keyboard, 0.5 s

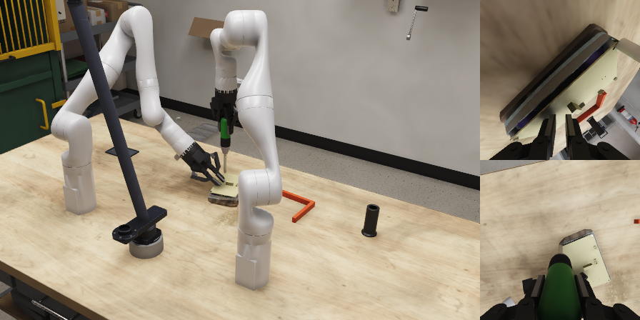R -34 697 1649, 0 100 3, 74 2 -67, 36. L -59 853 1553, 71 66 -22, 66 -53 54, 13. Camera 917, 1 45 89, 100 -2 0

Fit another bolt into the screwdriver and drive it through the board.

R> r1 x10
